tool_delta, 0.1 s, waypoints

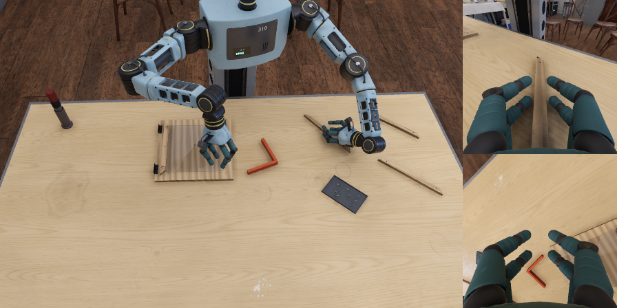R -29 975 681, 10 95 -29, -88 22 43, 25, tips 19 -21 131, 19 21 131, -19 21 131, -19 -21 131. L 421 1207 1006, -57 42 70, 77 0 63, 22, tips 19 18 131, 19 -20 131, -19 -21 131, -19 23 132. Base. Camera 1995, 1 81 59, 100 -1 0

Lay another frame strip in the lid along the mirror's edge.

R500499500500500500499t500501500i500500500m500499500r500500500 L499500501501500500487t500492500i500506500m500507500r500493499 B500500500
